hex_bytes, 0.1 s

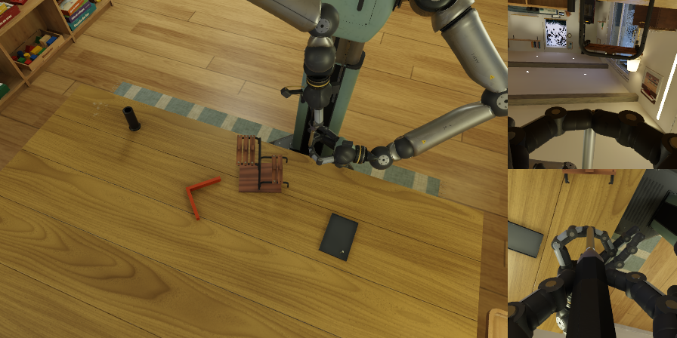R 181 797 682, 10 99 3, -8 -2 100, 21, tips 0 -22 144, 23 77 145, 0 17 145, -23 78 145. L 182 940 681, -98 0 19, -19 0 -98, 0, tips 0 8 128, 23 -88 141, 0 -6 130, -23 -80 144. Base. Camera 1143, 0 85 53, 100 0 0

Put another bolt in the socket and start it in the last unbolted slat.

80C8027FD7DC80969CF26800800800800800800800800800800800800800800800800800800FFF800800800800800800800800800800800800800800800
